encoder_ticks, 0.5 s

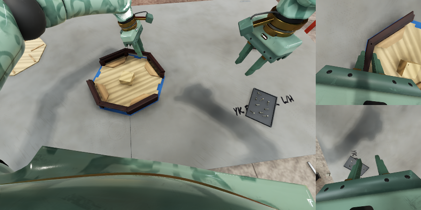R joints 116 48 -102 110 130 -102 153, 489 -219 175, 0 0 -100, 87 49 0, 40. L joints 101 19 -114 52 142 -77 130, 643 154 41, -4 -25 -97, -99 11 1, 21. Torso joints 237. Base. Camera 171 8 489, 43 6 -90, 14 -99 0
3373,2598,882,3298,3528,882,3785,40,3196,2266,748,2635,3660,1176,3523,21,237,0,0,2048

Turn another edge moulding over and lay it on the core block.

3373,2597,882,3298,3528,882,3785,40,3195,2267,748,2638,3659,1178,3524,34,237,0,0,2048
